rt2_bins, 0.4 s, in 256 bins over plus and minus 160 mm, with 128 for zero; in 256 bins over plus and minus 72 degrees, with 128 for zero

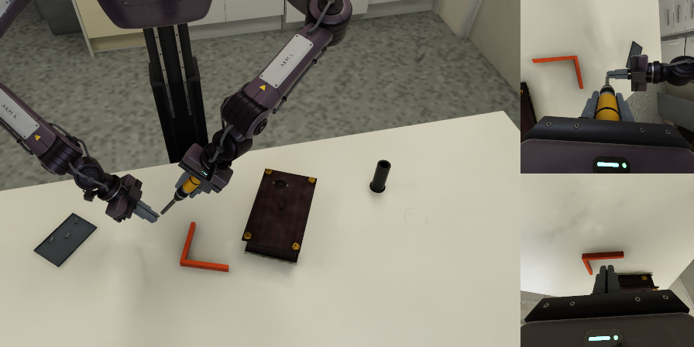R 437 -114 108, 18 57 -81, -95 31 1, 2. L 472 -8 247, -18 -54 -82, -44 -70 56, 30. Base. Camera 1161 30 1100, -63 13 -77, 21 98 -1

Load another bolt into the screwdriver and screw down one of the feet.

0 128 128 128 128 128 128 255 126 124 121 128 128 128 255 128 128 128
